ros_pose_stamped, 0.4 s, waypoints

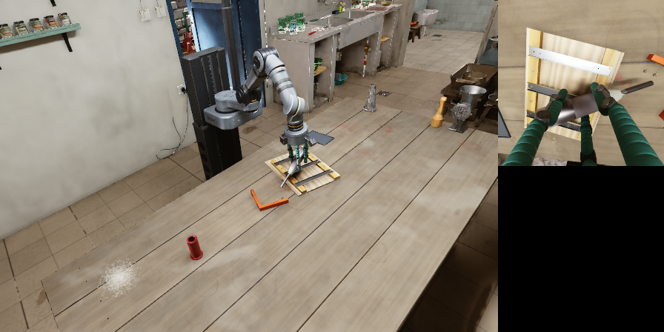R 583 -36 859, -2 13 -99, 64 -76 -11, 52. Base. Camera 1296 -894 1657, -64 51 -58, 67 73 -10
pose: {position: {x: 0.5829, y: -0.0358, z: 0.8590}, orientation: {x: -0.939, y: -0.338, z: -0.010, w: 0.063}}
gripper: {position: 0.0519}
base: {forward: 0.0000, left: 0.0000, turn_left: 0.000}

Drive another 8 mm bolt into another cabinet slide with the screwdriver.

pose: {position: {x: 0.5842, y: -0.0544, z: 0.8277}, orientation: {x: -0.939, y: -0.338, z: -0.009, w: 0.057}}
gripper: {position: 0.0125}
base: {forward: 0.0000, left: -0.0002, turn_left: 0.000}
